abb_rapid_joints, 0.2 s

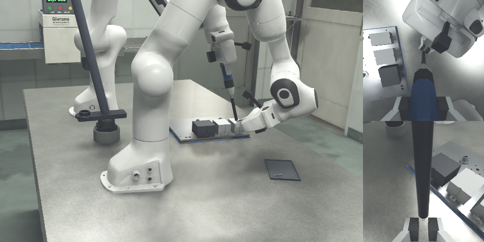R joints -12 28 13 126 35 80 22, 445 -233 101, -63 63 -45, 70 71 0, 11. L joints 62 12 -3 115 -8 37 54, 396 -188 287, 23 -19 -96, -21 -97 14, 30. Camera -304 -1487 591, 36 88 -32, 93 -37 3
T_ROB_R: MoveAbsJ [-12.2,28.5,12.7,125.7,35.1,79.8,22.2], vmax, fine, tool0;
T_ROB_R: g_MoveTo 10.9;
T_ROB_L: MoveAbsJ [62.4,11.7,-3.3,115.4,-8.0,36.9,54.1], vmax, fine, tool0;
T_ROB_L: g_MoveTo 30.3;

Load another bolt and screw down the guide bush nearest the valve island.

T_ROB_R: MoveAbsJ [-12.8,28.8,12.3,124.7,34.6,80.1,21.2], vmax, fine, tool0;
T_ROB_L: MoveAbsJ [62.4,11.5,-3.3,115.4,-8.1,37.0,54.1], vmax, fine, tool0;
T_ROB_L: g_MoveTo 0.0;
